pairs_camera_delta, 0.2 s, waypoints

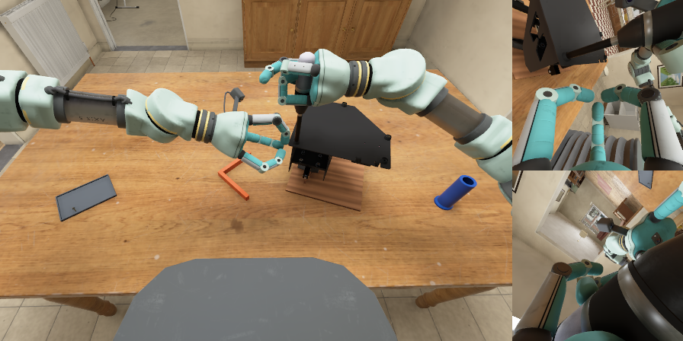R 10 -166 435, -100 -3 8, -7 87 -49, 2, tips 0 0 136, -4 -3 82, 14 -16 80. L 59 -48 493, 94 21 27, 33 -71 -62, 12, tips 0 14 133, 12 -7 133, -13 -7 133. Base. Camera 598, 0 -64 -77

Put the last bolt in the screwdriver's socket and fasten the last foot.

R: position x=+0 y=+3 z=+4 rotation rx=-0.5 ry=-1.1 rz=+0.8 grip=+2 thumb thumb_x=+0 thumb_y=+0 thumb_z=+0 index index_x=+14 index_y=+21 index_z=-59 middle middle_x=-35 middle_y=+18 middle_z=-58 | L: position x=+0 y=+0 z=+1 grip=-1 thumb thumb_x=+0 thumb_y=+0 thumb_z=+0 index index_x=+0 index_y=+0 index_z=+0 middle middle_x=+0 middle_y=+0 middle_z=+0 | base forward=+0 left=+0 turn_left=+0.0
